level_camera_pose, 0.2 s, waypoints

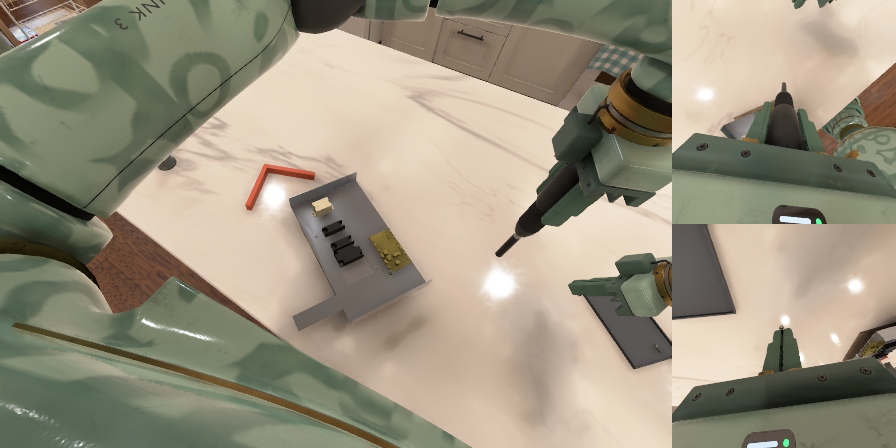R 432 524 196, -31 90 31, -87 -13 -48, 2. L 263 305 222, -1 100 1, -20 1 -98, 34. Base. Head 28 58. Camera 600, 0 85 53, 100 0 0
R608631299469590531413487452002 L566576306499600501480501402034 B500500500 E500500

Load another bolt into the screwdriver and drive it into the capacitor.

R603629300463584539407467484000 L566576306499600501480501402025
